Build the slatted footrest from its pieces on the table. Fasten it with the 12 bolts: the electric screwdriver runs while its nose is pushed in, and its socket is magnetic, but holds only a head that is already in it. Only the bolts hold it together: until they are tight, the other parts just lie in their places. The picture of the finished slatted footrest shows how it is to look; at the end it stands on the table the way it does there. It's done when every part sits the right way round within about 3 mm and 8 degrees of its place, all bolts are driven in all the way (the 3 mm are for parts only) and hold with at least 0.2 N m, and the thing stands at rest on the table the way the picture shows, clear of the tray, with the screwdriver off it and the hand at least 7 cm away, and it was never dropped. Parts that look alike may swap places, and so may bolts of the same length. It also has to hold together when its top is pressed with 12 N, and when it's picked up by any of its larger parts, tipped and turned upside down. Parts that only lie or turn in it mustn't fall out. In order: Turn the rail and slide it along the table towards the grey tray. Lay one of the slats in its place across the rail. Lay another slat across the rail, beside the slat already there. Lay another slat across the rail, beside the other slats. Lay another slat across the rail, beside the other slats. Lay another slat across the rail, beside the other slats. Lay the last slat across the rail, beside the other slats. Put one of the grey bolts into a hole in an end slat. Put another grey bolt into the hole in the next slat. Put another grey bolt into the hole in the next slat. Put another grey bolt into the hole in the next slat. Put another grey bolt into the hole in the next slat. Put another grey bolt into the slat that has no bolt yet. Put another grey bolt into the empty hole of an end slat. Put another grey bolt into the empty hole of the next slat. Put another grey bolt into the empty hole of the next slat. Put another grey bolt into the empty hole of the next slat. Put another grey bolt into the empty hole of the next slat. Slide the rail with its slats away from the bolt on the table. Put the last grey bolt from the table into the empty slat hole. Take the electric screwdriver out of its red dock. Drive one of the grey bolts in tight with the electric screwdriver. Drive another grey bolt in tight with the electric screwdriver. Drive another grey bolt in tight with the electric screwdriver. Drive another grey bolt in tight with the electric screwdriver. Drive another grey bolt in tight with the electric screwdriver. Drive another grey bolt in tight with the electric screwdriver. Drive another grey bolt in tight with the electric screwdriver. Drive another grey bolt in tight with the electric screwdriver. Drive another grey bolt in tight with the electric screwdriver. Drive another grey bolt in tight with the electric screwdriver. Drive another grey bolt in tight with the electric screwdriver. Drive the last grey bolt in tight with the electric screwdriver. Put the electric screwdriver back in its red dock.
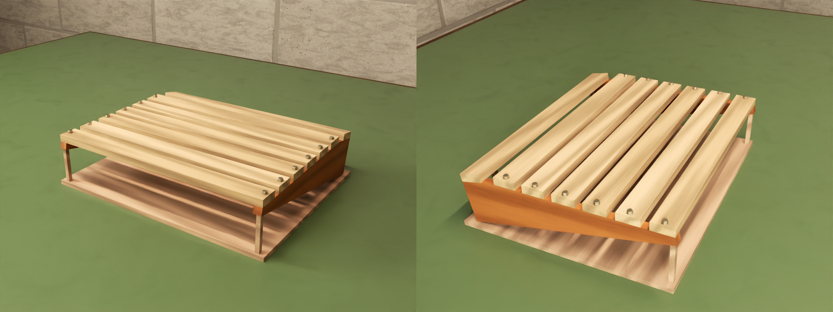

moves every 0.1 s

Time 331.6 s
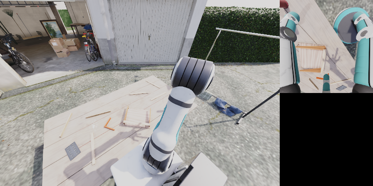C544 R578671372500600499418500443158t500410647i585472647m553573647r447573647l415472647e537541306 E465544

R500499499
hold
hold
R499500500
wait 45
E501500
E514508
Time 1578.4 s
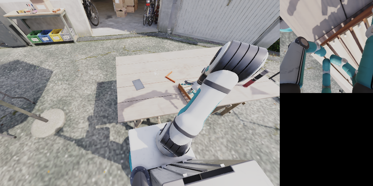C555 R617673365500600500596500527014t500486633i613463628m509512633r492512632l387463629e569545304 E489555

hold
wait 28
R497499500t500501500
R492497502t500503498i498501502m498498498r501499499l502500502
R485496506t500505497i494502505m497496497r502497498l506502505
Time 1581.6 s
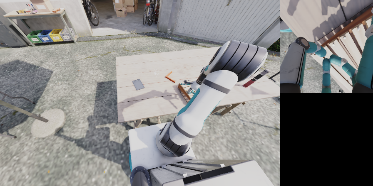C555 R615673366500600500596500527013t500487632i613463629m509512632r492512632l387463629e568544304 E489555

R476495511500499500500t500505496i494502505r503496497
R466494517i494502505m498497498l506502505
R459494520500499500500t500497503i504499497m501501502r500501502l496498496
R454495522
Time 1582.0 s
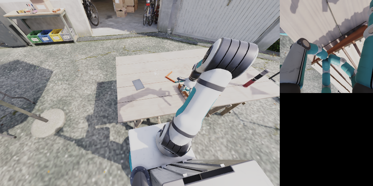C555 R600671374500600499596500528007t500489631i610465632m508509631r493509631l391464632e562543306 E489555

R453497524500499501500
R453498524500498501500t500499501m500501501
R453499524l499500499
R453499523501499500500
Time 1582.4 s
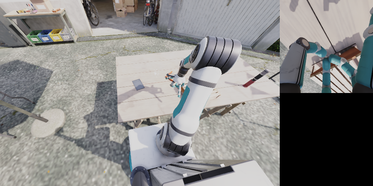C555 R580671385500600499595500530010t500487633i613464629m508510633r493510633l388463629e555543310 E489555

R453500522501499500500
R453499522501498501500
R453499523
R453499523500499501500
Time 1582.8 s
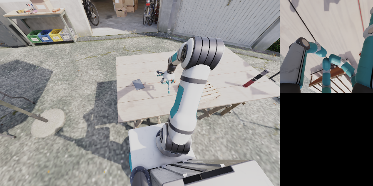C555 R560671395500600499595500532010t500487633i613464629m508510633r493510633l388463629e548545315 E489555

R454499522500499500500
R455498522500498500500
R454499522
R453499523501499501500
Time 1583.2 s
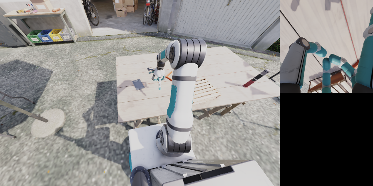C555 R540671405501600499594500534010t500487633i613464629m508510633r493511633l388463629e540549321 E489555

R452499524501499501500
R453501523
R454505523500498501500
R457510522
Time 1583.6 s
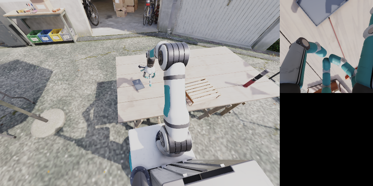C555 R521672415500600499593500536010t500487633i613464629m508510633r493511633l388463629e532556328 E489555

R459516521
R462522520501499500500
R465528518
R469530515501499501500
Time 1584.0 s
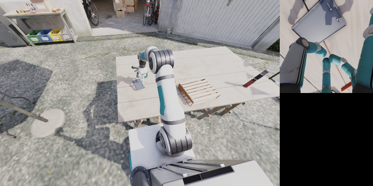C555 R505683424501600499593500537010t500487633i613464629m508510633r493511633l388463629e524568336 E489555

R473528513501499501500
R479523510
R486516507
R493509504
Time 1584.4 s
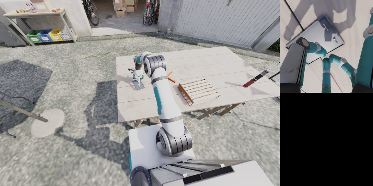C555 R497691428500600499593500538010t500487633i613464629m508510633r493511633l388463629e519579342 E489555

R498503501
hold
hold
hold
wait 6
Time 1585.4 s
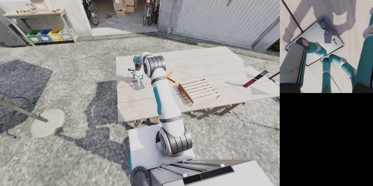C555 R496692428500600500593500538010t500487633i613464629m508510633r493511633l388463629e519579342 E489555

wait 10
R500502502
R498509506499500500500
R496515510498501499500
R496520513498501499500
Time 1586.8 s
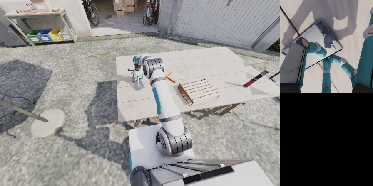C555 R495696431501600498593500537010t500487633i613464629m508510633r493511633l388463629e518585345 E489555

R497518511
R499513505
R500505501
R501501499
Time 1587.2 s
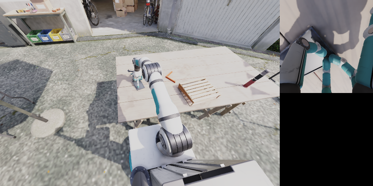C555 R494702434501600497593500537010t500487633i613464629m508510633r493511633l388463629e517594347 E489555

R501500499500500500500
hold
hold
hold
R501499499
